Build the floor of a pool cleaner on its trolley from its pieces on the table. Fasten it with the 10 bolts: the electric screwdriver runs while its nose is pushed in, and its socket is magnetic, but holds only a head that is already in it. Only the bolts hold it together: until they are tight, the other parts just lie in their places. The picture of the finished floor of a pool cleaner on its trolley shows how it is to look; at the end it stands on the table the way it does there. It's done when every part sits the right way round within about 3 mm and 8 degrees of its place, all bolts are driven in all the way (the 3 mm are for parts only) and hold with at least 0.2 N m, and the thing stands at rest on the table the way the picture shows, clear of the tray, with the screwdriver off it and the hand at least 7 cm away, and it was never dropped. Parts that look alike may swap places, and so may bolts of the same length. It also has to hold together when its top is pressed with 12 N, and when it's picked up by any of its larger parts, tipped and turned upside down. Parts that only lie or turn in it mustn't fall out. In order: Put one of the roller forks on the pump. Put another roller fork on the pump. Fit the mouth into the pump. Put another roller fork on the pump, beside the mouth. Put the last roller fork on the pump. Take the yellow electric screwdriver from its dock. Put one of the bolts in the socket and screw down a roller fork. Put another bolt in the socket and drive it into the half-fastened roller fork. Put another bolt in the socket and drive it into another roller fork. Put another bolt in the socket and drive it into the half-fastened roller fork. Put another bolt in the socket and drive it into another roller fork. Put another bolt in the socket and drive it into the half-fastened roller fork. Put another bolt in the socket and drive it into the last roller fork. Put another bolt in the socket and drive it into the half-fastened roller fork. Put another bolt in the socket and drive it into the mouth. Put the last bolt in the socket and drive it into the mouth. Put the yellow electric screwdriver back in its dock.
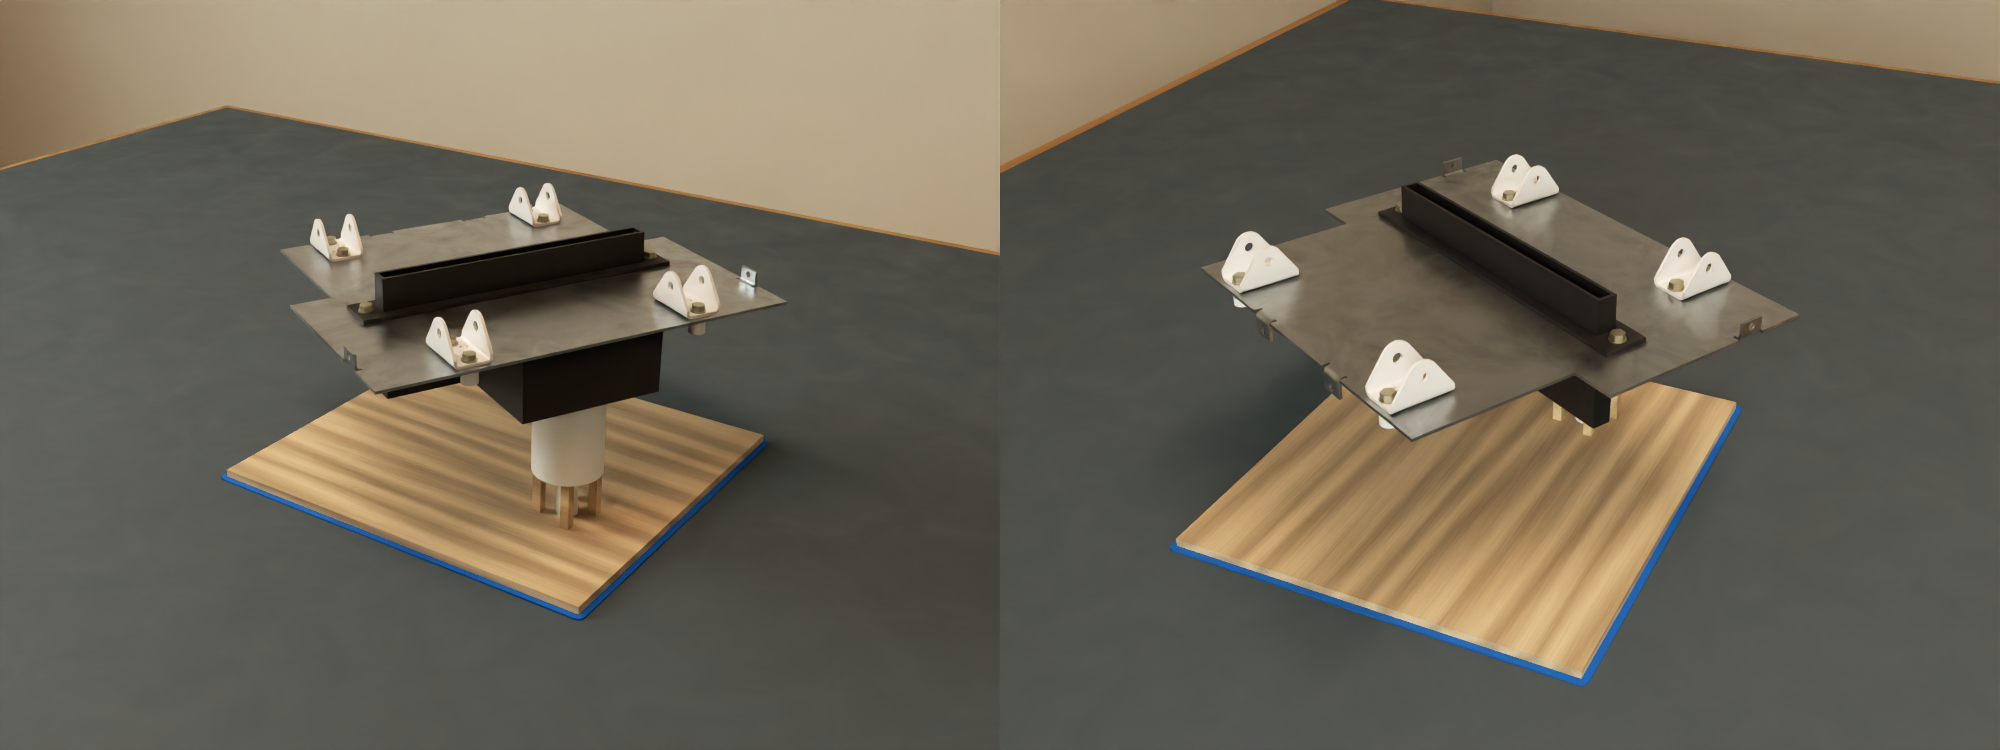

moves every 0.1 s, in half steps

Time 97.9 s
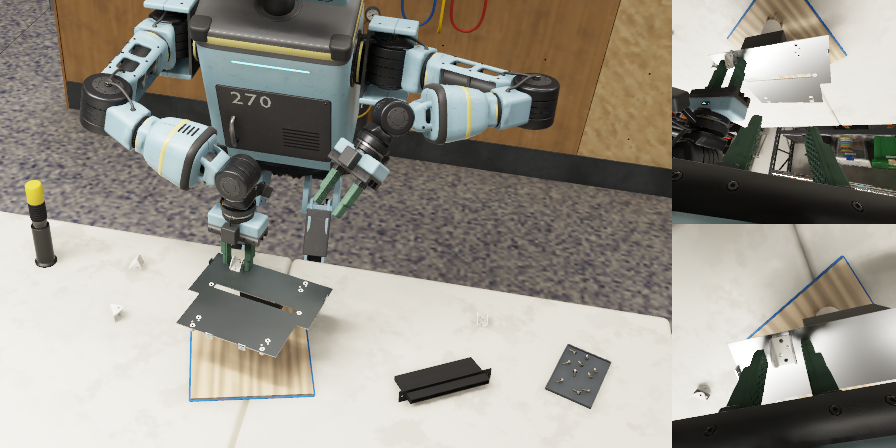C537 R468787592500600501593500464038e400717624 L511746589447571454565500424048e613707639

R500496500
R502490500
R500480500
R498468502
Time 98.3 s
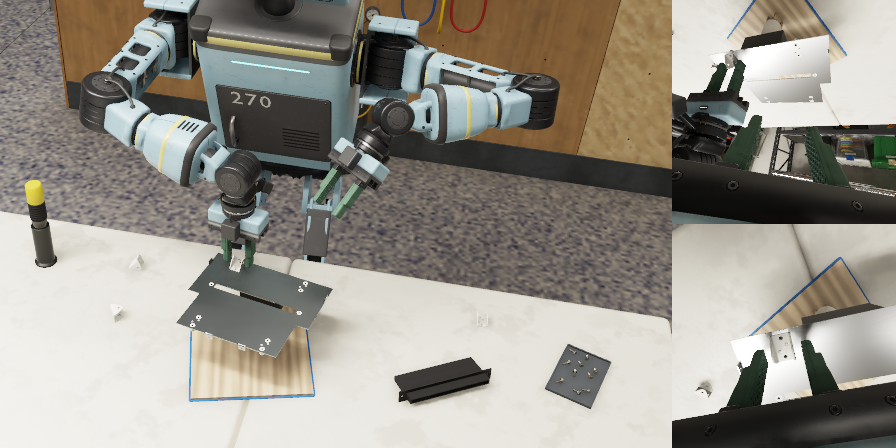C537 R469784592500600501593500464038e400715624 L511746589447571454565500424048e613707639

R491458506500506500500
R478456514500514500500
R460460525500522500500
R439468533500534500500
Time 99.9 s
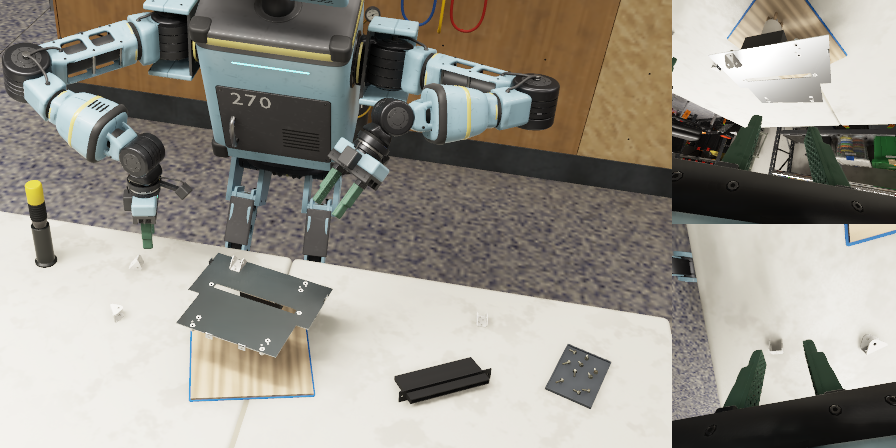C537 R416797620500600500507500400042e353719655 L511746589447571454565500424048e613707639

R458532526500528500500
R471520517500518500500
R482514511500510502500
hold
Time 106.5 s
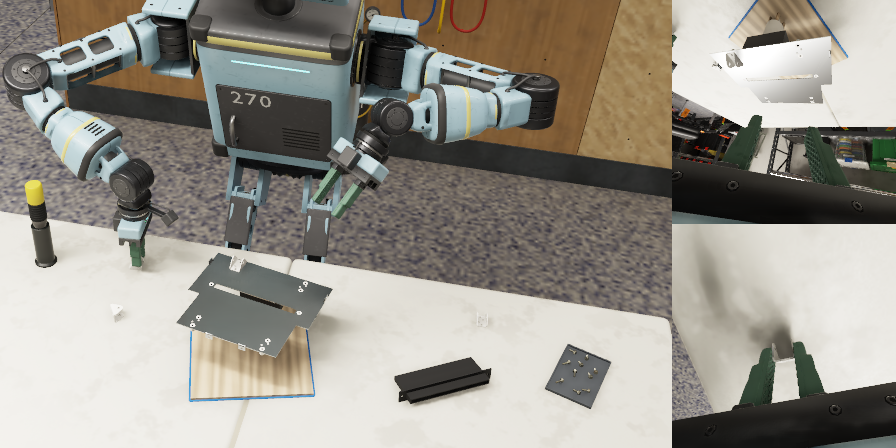C537 R410815624500600500494500400022e351727660 L510746589446572455567504426048e613707638

R508472497494504491500 L457510508537478514500
R517462491491508483500e482482522 L441512511552468517497
R530454485485510472500 L431514512560462520507e442488437
R541450478477514461500e474492547 L429516515564458517500
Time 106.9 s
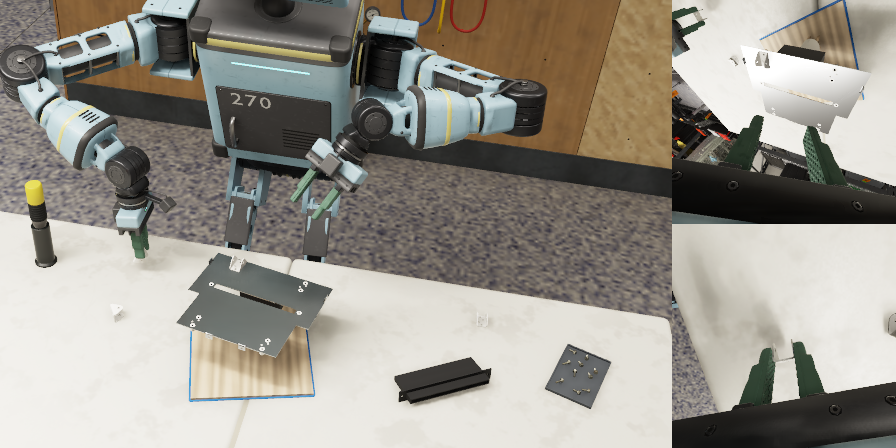C537 R414807622512599493489494401022e347725665 L498749591446578470579535449045e603705626

R547448477473518454500 L429514515565456513500e435494445
R548446473472518448500 L427512513565454511496
R549454479476518445500 L428528515570450506500
R550444475476518443500 L425516513567450502500e423502453
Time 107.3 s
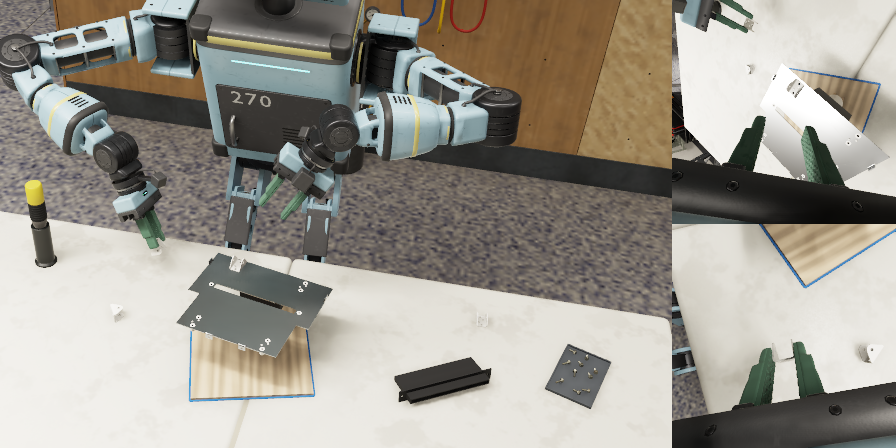C537 R424796616543585470471482406022e342725677 L483753594446584493584554503041e588705614

R551440477477516441500 L428514517567450498500
R549440477477514439500 L432514516564452493495
R546440475479512439500 L431514514563452489500
R546442475481510440500 L429512513560454485500e418504474
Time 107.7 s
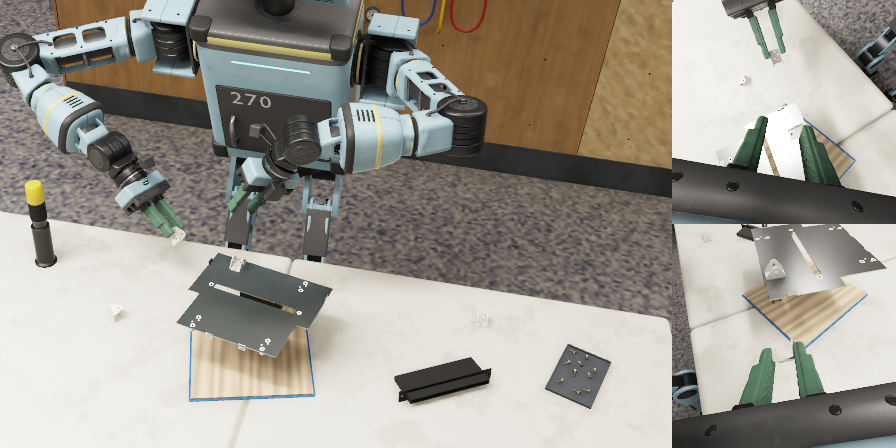C537 R435782611570553453453484413022e340728684 L467756597449585515575535557036e570706606

R544440476482508442500 L435512512556458484500
R541442478484508444500e511526482 L447510511546464484500
R535448482485504448500 L467508508530474488500
R528458485488502457500e513528479 L482502503517486495500
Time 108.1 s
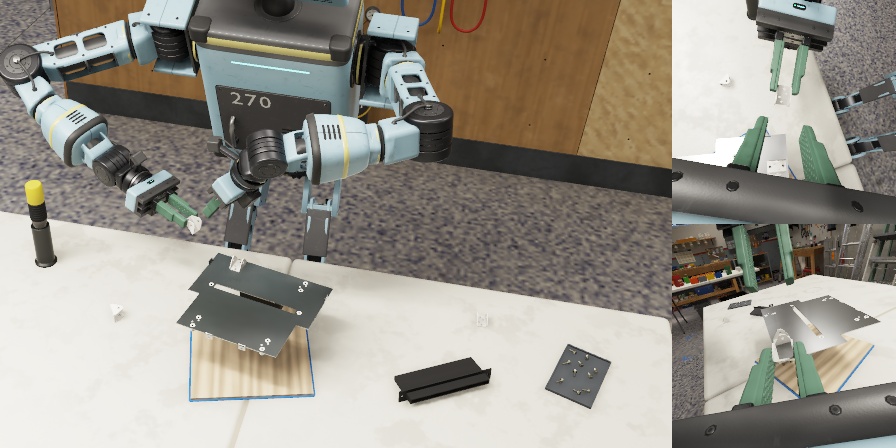C537 R444770606582514444444495417022e342733680 L455758599453582531558503581036e556708603

R519470491491502471500
R511484496495502485500
R504492499499500492500
hold
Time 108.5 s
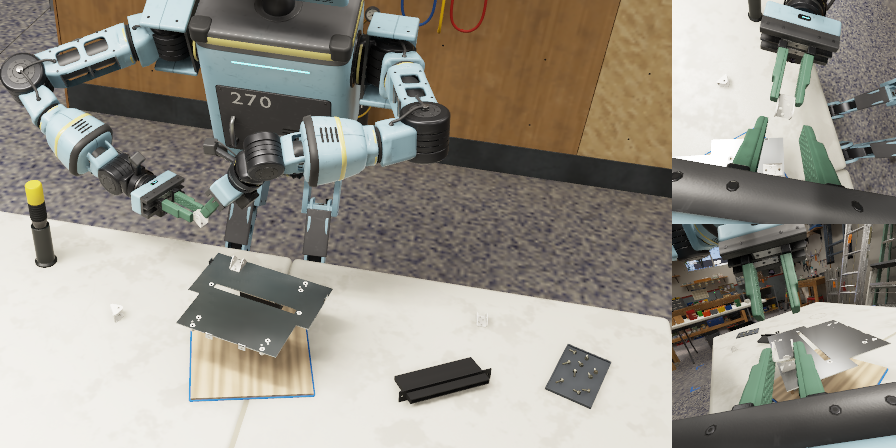C537 R446766605582500443443500418022e344736678 L455758599452581533556500583036e555708603

hold
hold
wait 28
L498502500
L494508503
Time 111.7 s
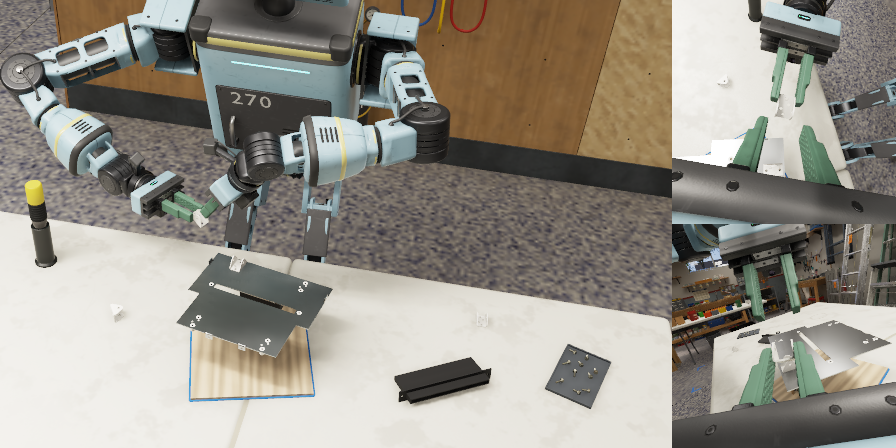C537 R446766605583500443443500417022e344736678 L454758599452581533556500583036e555708603

L489518508
L482528511
L478536512
L480532512500498500500
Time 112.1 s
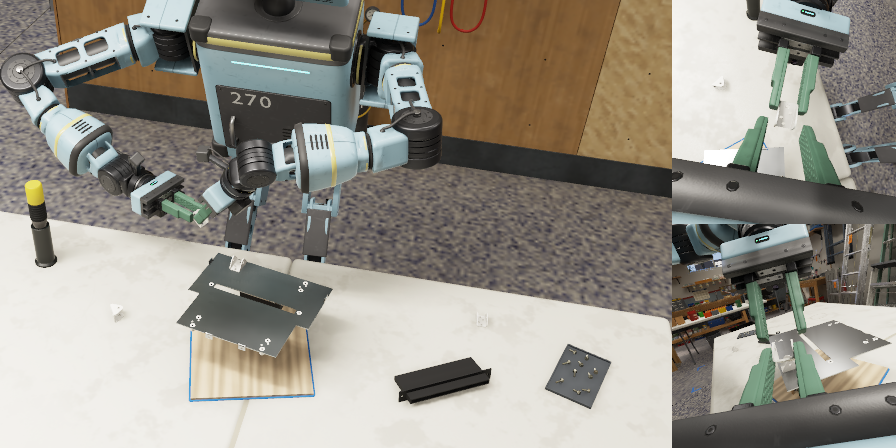C537 R446766605582500443443500418022e344736678 L450764602452581533556500583036e552711602

L485526509
L491518506
L495510505
L498504502
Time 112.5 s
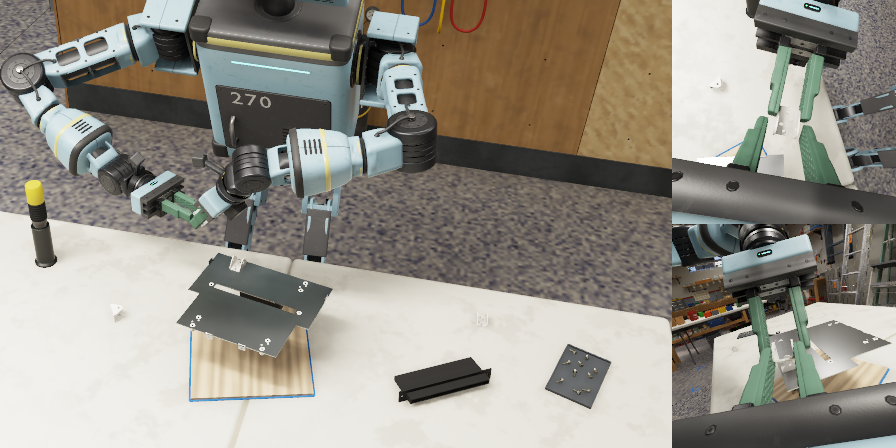C537 R446766605583500443443500417022e344736678 L449768603452581533556500583036e550713602

hold
L500500500500500500496
hold
hold
hold
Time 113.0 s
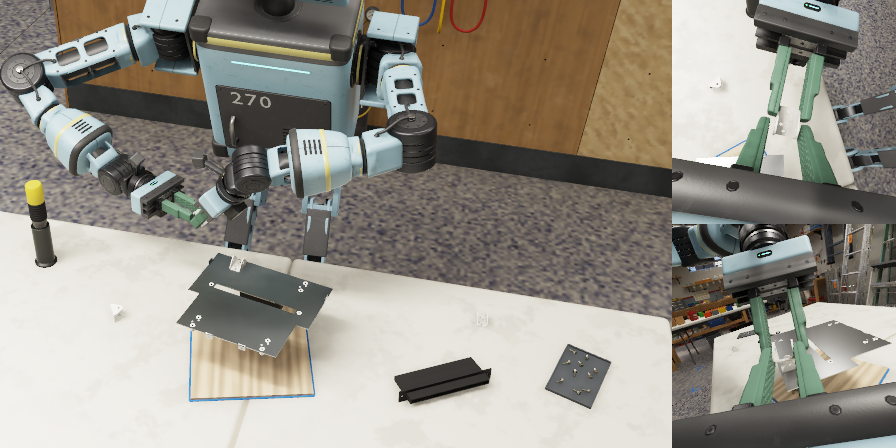C537 R446766605582500443443500418022e344736678 L449768603452581533556500583032e550713602

L500500500500500500487
hold
hold
hold
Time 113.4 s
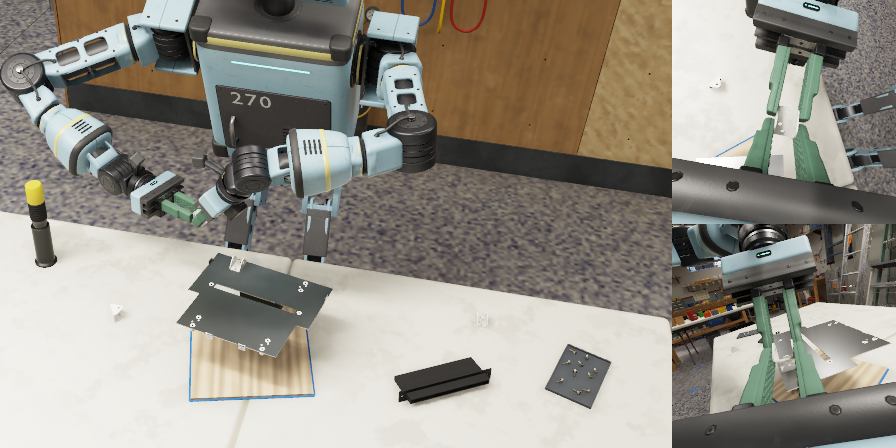C537 R446766605582500443443500418022e344736678 L449768603452581533556500583022e550713602

L500500500500500500490
hold
hold
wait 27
R502500500500500500516
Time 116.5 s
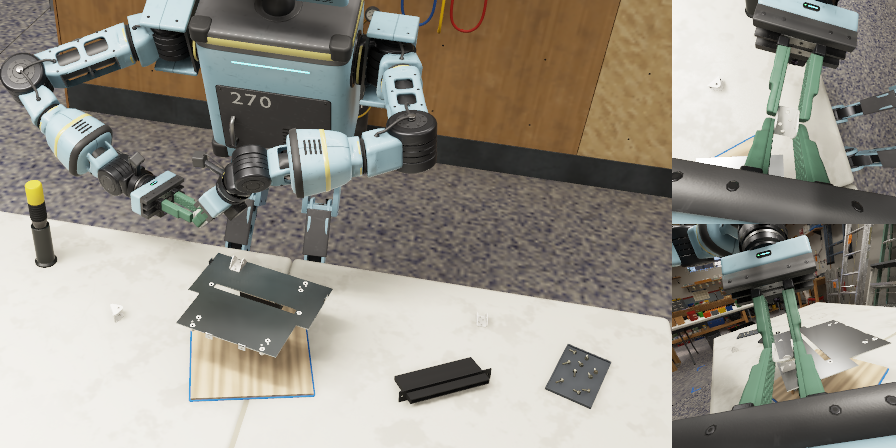C537 R446766605582500443443500418022e344736678 L449768603452581533556500583022e550713602

hold
R500500500
L500500500
hold
R496500503
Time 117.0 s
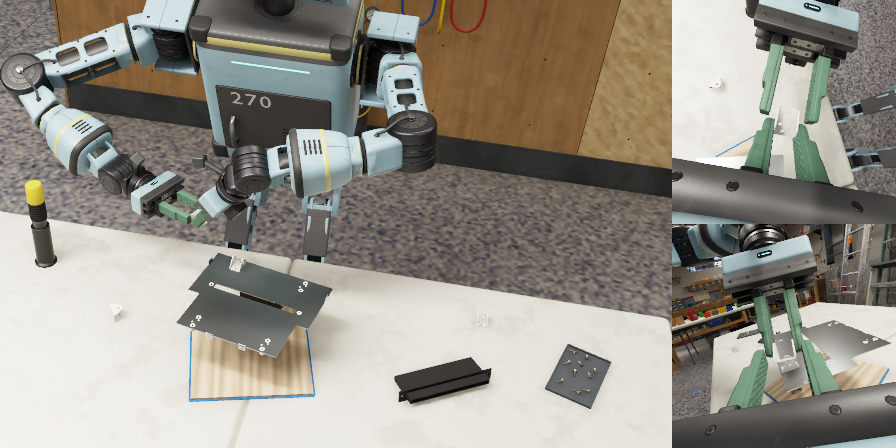C537 R446766605582500443443500418038e344737678 L449768603452581533556500583022e550713602

R491502508
R478502516
R464498525
R451492533 L506500499501496496500
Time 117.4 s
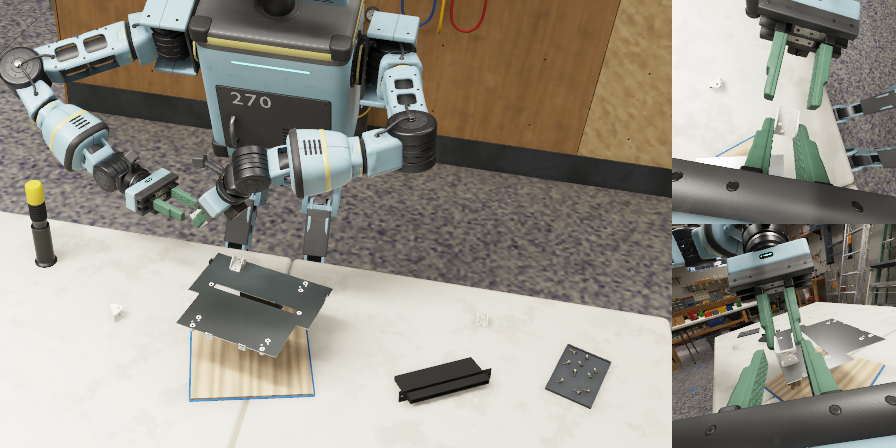C537 R443766607582500443443500418038e342734683 L449768603452581533556500583022e550713602

R440488539 L517500495505488491500e508482501
R440482539 L534502488507474482500
R449478533 L554506482512460474500
R464478525 L573506477512446465500
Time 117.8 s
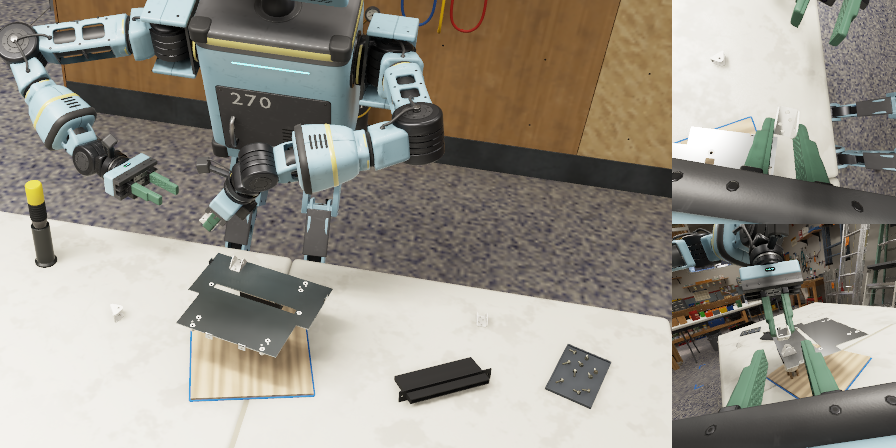C537 R429762616582500443443500418038e338725696 L456768601457586529538489592022e553708602

R477484516 L587508474513436461500
R488492510 L592508469513430459500e537444516
L594510467511424459500
L591508465507422462500
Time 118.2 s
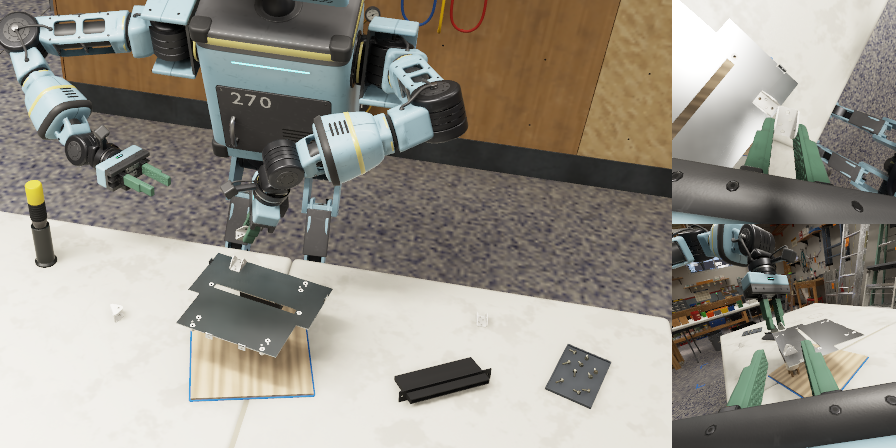C537 R426760619582500443443500418038e337723701 L473770595469593520491476597022e562696606

R500500498 L588508468504424465500
L586510470500424467500e516452520
L583516475497424470500
L573524477495428474500e512480510
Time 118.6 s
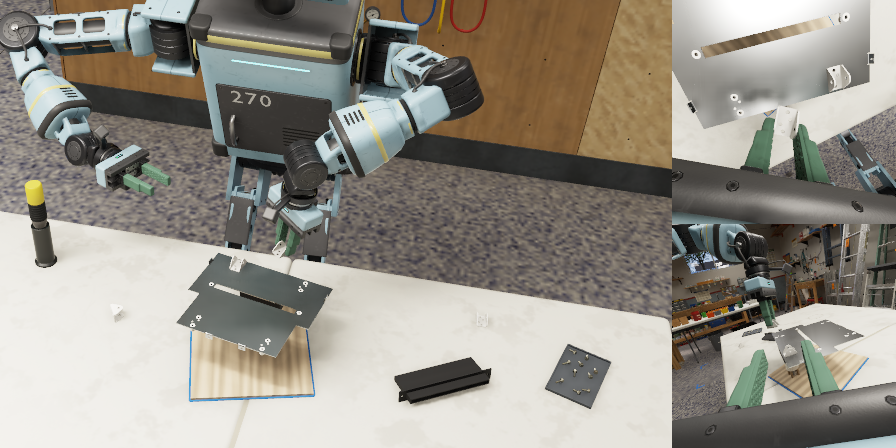C537 R426760619582500443443500418038e337722701 L494773588488599507428486569022e567686610

L560536481494436477500e512510500
L540528485493452483500e509518496
L525522491496470491500
L511508496497486496500e504508499
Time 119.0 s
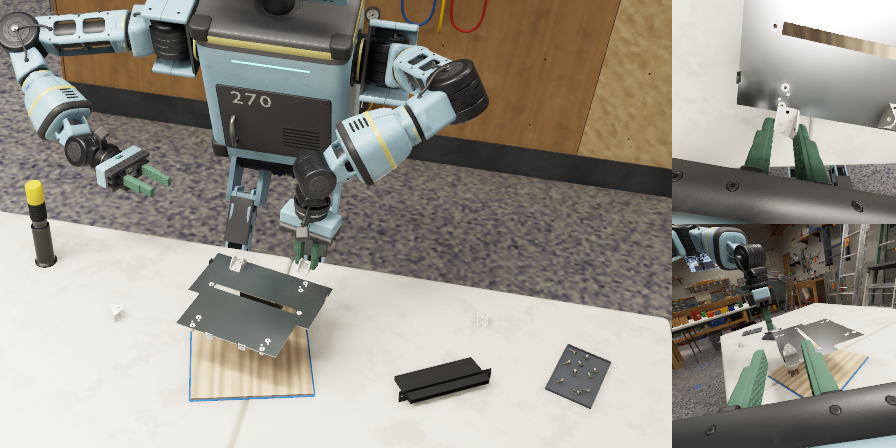C537 R426760619582500443443500418038e337723701 L504779585499600501408498538022e569689610

hold
L500500500500498498500
hold
L500502500500500500500
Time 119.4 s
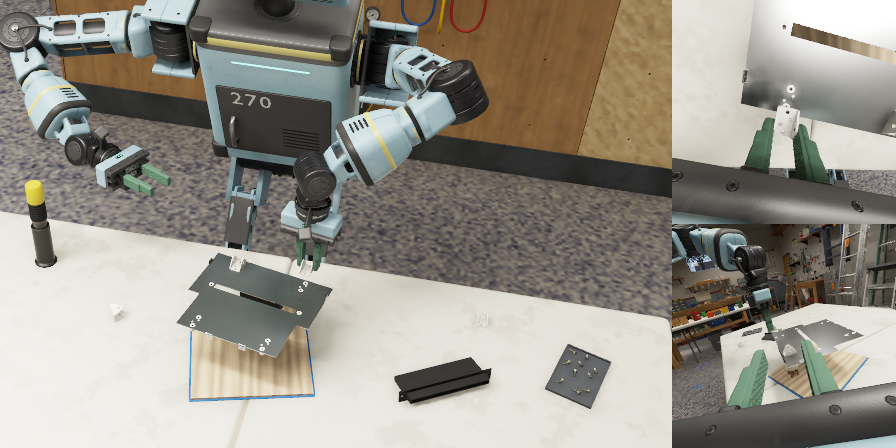C537 R426760619582500443443500418038e337723701 L504779585500600500407500535022e569689609

hold
L500500500
hold
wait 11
L497506494
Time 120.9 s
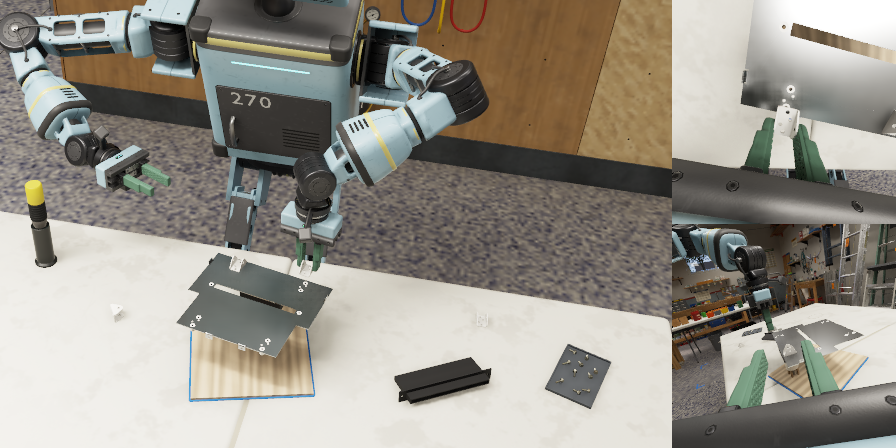C537 R426760619582500443443500418038e337723701 L504779585500600500407500536022e569690609

L494514487
L491520481
L491522481
L494518487498502500500
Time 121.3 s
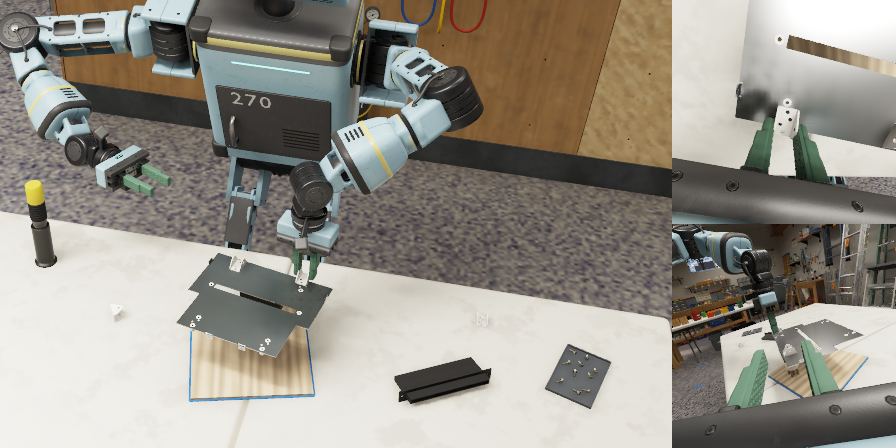C537 R426760619582500443443500418038e337723701 L503783582500600500407500536022e566693608

L499514494
L500510498
L500508500
L500508500
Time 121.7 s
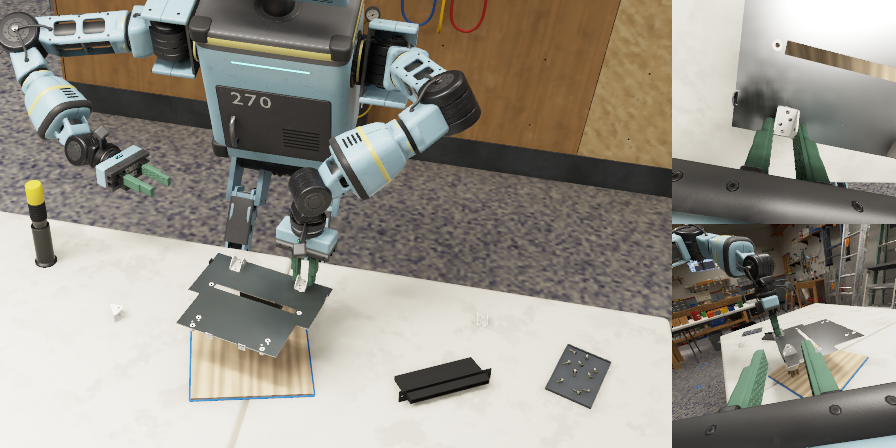C537 R426760619582500443443500418038e337723701 L503786580500600499407500536022e565694607

L500508500
hold
L500508500
hold
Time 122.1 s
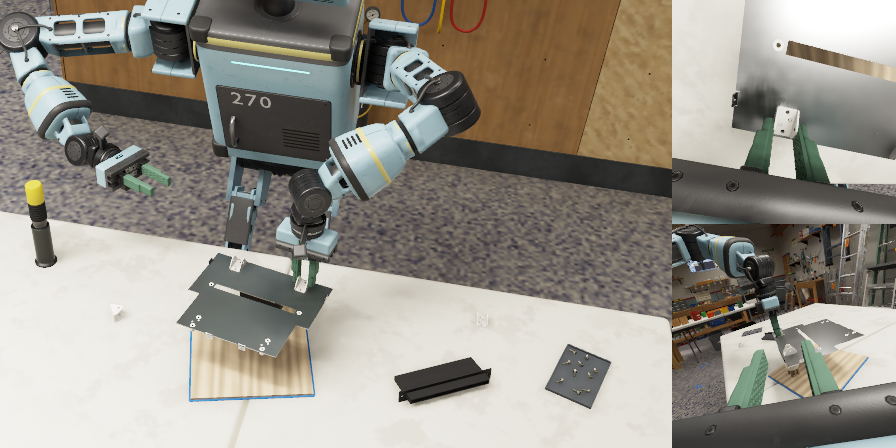C537 R426760619582500443443500418038e337723701 L503786580500600499407500536022e565694607

hold
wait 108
L500506500500500500516
hold
hold
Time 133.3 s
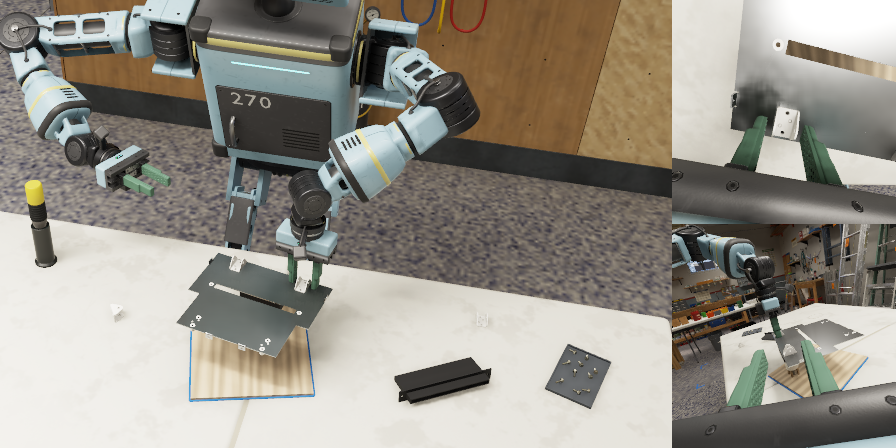C537 R426760619582500443443500418038e337723701 L503787580500600499407500536038e565695607

hold
L500496502
L500488502
L500478500
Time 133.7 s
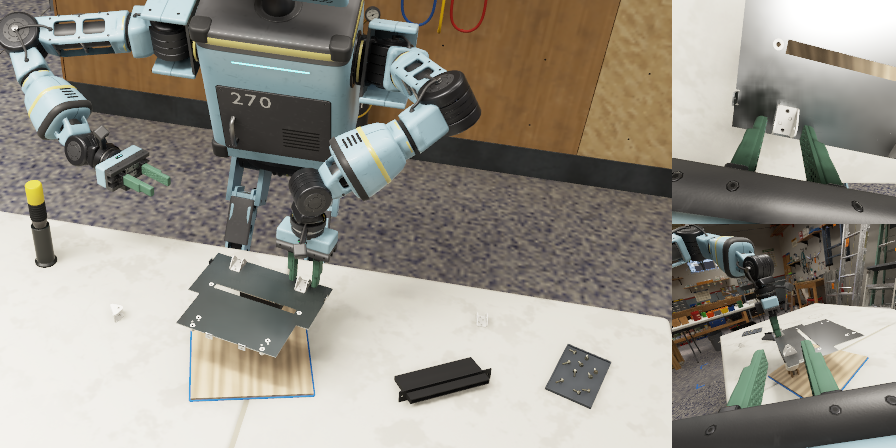C537 R426760619582500443443500418038e337723701 L503786580500600499407500536038e565694607

L504466499
L513456496500504500504
L530454486498510500500
L549462479498514498509
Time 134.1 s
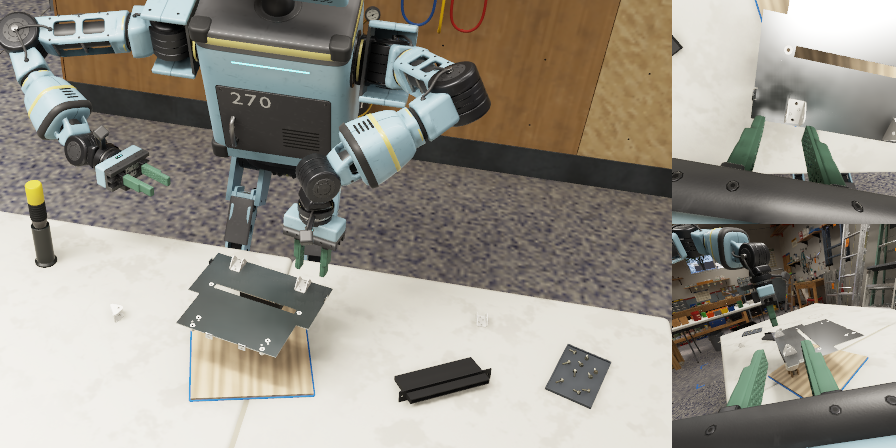C537 R426760619582500443443500418038e337723701 L507776578500600498409501541048e570690610

L570470471498518498500
R500500500 L582482469498524498507
L586494468497526496500e565522523
L584510471497524496507
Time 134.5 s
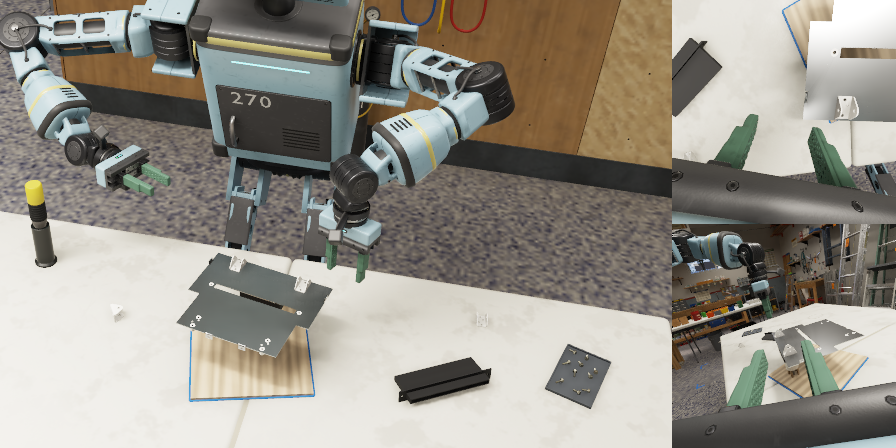C537 R426760619582500443443500418038e337723701 L525773572501600496417503556062e583692615

L582528469495524497500
L578540470495526497506
L574542471497524496500e537540516
L574544471497524496507
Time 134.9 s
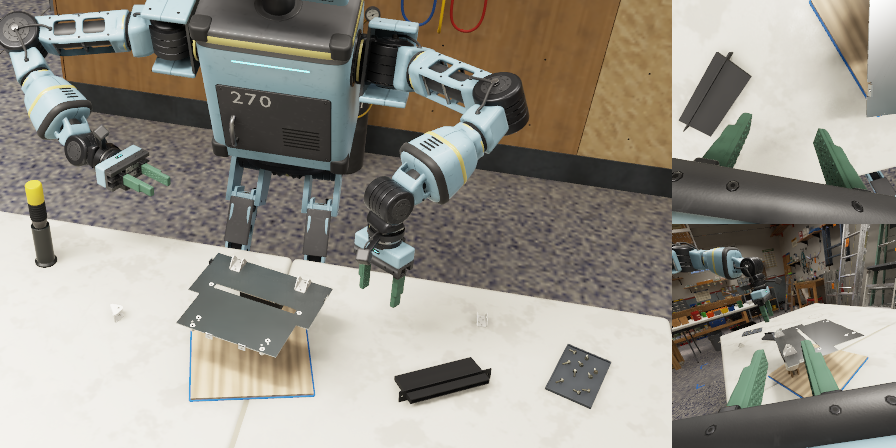C537 R426760619582500443443500418038e337723701 L540780566502600494428506569069e592699619

L576548470497524496500
L576550468495524497507
L574552469495524495500
L574552471497526494507
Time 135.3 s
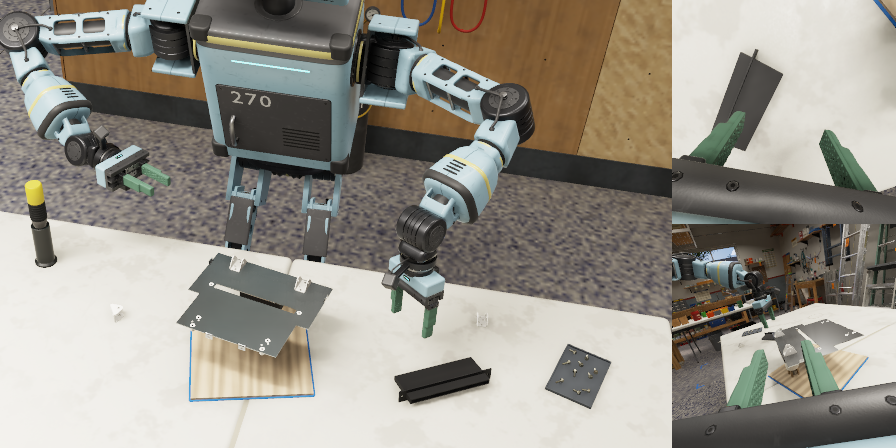C537 R426760619582500443443500418038e337723701 L558792559504599490444510582089e597706621

L574552471497526496500
L574550473497524496506
L567544476497522494500
L553534480497518496500
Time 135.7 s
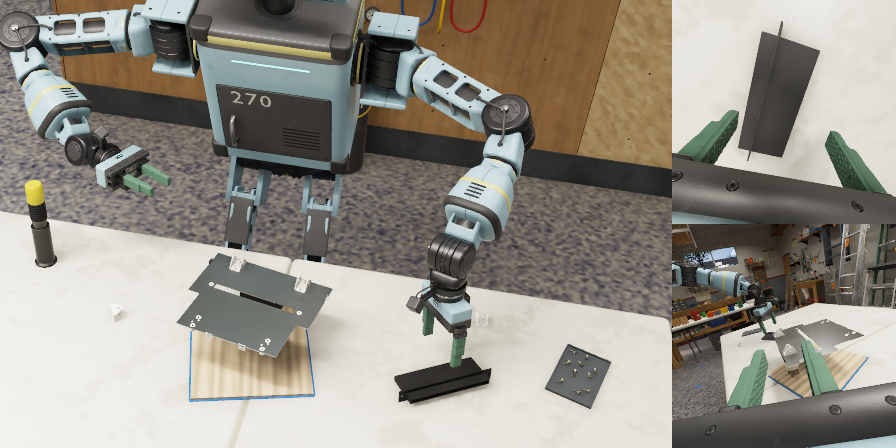C537 R426760619582500443443500418038e337723701 L573803553505599488460513591096e599713622

L536520485498510498500
L521510492498506498500
L508504497
hold
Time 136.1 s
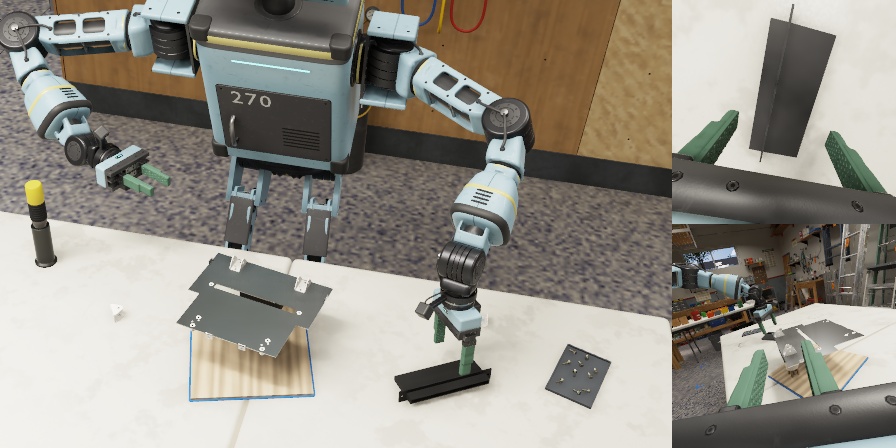C537 R426760619582500443443500418038e337723701 L577805552505599487464514592096e600715623

hold
L500500500
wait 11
L500508500
L502518498
L501534496
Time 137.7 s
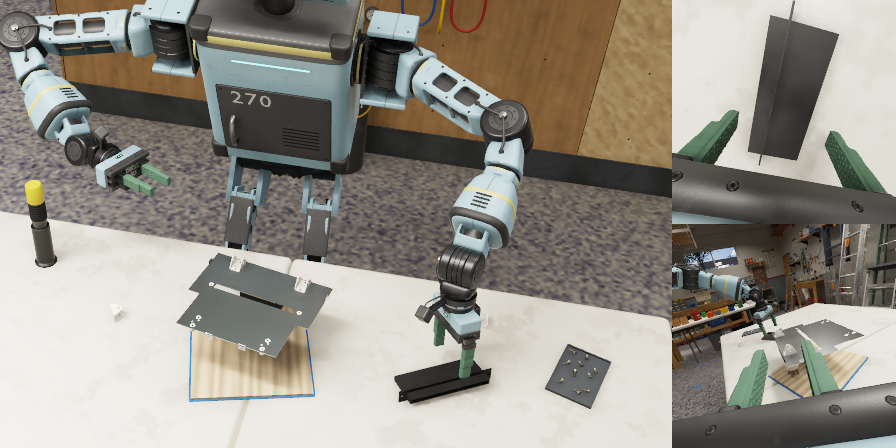C537 R426760619582500443443500418038e337723701 L578807551505599487464514592096e599716622

L501548494
L501550494
L503538493e483516487
L501526496
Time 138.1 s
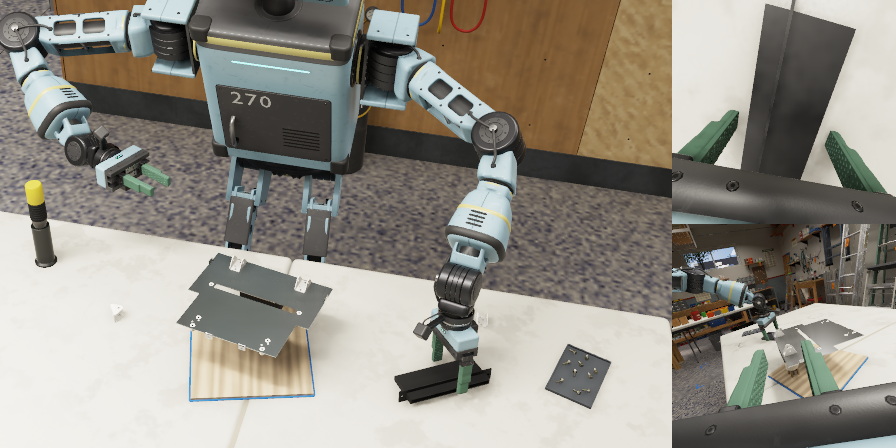C537 R426760619582500443443500418038e337723701 L578817550505599487464514592096e595721619

L502514498
L500506498
hold
L500504500
L500504500500500500494
